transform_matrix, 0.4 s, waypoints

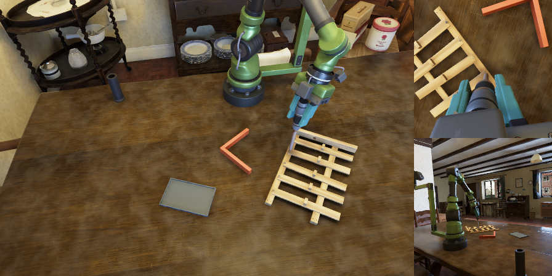R 335 75 930, 15 -28 -95, -88 -47 0, 34. Camera 884 -242 1508, -66 6 -74, 14 99 -4
matrix: 0.448 -0.882 0.147 0.335 -0.837 -0.472 -0.277 0.075 0.313 0.001 -0.950 0.930; gripper: 0.034

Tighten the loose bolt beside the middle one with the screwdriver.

matrix: 0.449 -0.882 0.146 0.334 -0.837 -0.472 -0.277 0.075 0.313 0.002 -0.950 0.923; gripper: 0.000
